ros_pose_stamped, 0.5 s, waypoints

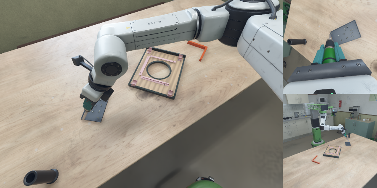R 770 208 157, 19 46 -87, 61 -75 -27, 31. Base. Head -31 59. Camera 500 160 561, 44 -27 -86, -52 -85 0
pose: {position: {x: 0.7700, y: 0.2083, z: 0.1567}, orientation: {x: -0.920, y: -0.294, z: -0.166, w: 0.198}}
gripper: {position: 0.0308}
base: {forward: 0.0000, left: 0.0000, turn_left: 0.000}
head: {pan: -0.546, tilt: 1.033}

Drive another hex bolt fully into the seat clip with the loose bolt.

pose: {position: {x: 0.7602, y: 0.1706, z: 0.1243}, orientation: {x: -0.730, y: -0.557, z: -0.340, w: 0.201}}
gripper: {position: 0.0004}
base: {forward: 0.0000, left: 0.0001, turn_left: 0.000}
